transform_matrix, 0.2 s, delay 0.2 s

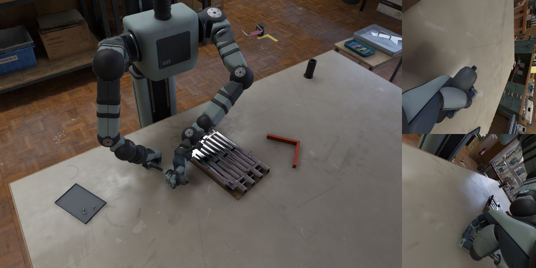R 373 -247 -1, 6 2 -100, -26 96 0, 0, tips 17 33 90, 16 44 91, 6 37 54, -9 36 48. L 514 -260 63, 30 -93 20, -46 5 89, 0, tips 31 -55 85, 16 -28 62, 5 -27 61, -7 -24 57. Base. Camera 1101 -506 939, -59 38 -71, 54 84 1
right matrix: -0.963 -0.263 0.059 0.373 -0.263 0.965 0.016 -0.247 -0.061 0.000 -0.998 -0.001; gripper: 0.000; thumb: 0.017 0.033 0.090; index: 0.016 0.044 0.091; middle: 0.006 0.037 0.054; ring: -0.009 0.036 0.048
left matrix: 0.837 -0.457 0.302 0.514 0.362 0.047 -0.931 -0.260 0.411 0.888 0.205 0.063; gripper: 0.000; thumb: 0.031 -0.055 0.085; index: 0.016 -0.028 0.062; middle: 0.005 -0.027 0.061; ring: -0.007 -0.024 0.057
base: 0.000 0.000 0.000

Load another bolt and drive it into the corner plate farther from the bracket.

right matrix: -0.962 -0.264 0.064 0.376 -0.264 0.964 0.017 -0.246 -0.067 0.000 -0.998 -0.002; thumb: 0.016 0.035 0.090; index: 0.016 0.042 0.090; ring: -0.009 0.036 0.049
left matrix: 0.837 -0.453 0.308 0.519 0.367 0.045 -0.929 -0.260 0.407 0.891 0.204 0.062; thumb: 0.029 -0.062 0.082; index: 0.018 -0.036 0.044; middle: 0.004 -0.037 0.046; ring: -0.008 -0.036 0.044
base: 0.000 0.000 0.001
